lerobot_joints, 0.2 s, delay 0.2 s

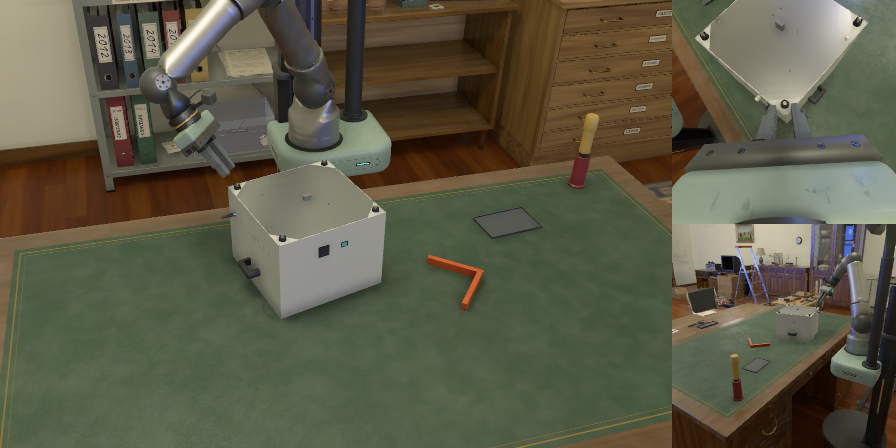R joints 49 27 -4 91 38 81 55, 446 -311 240, 34 53 -78, 86 -52 2, 20. Torso joints 431. Base. Camera 1849 -495 1065, -78 25 -57, 29 96 2
{"j1.pos": 49.3, "j2.pos": 26.6, "j3.pos": -4.2, "j4.pos": 90.6, "j5.pos": 37.9, "j6.pos": 81.2, "j7.pos": 55.3, "grip.pos": 18, "t1.pos": 431.1, "forward.pos": 0.0, "left.pos": 0.0, "turn_left.pos": 0.0}

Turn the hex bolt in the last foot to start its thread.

{"j1.pos": 34.2, "j2.pos": 20.4, "j3.pos": -8.8, "j4.pos": 92.8, "j5.pos": 15.7, "j6.pos": 69.6, "j7.pos": 72.5, "grip.pos": 18, "t1.pos": 431.0, "forward.pos": 0.0, "left.pos": 0.0, "turn_left.pos": 0.0}
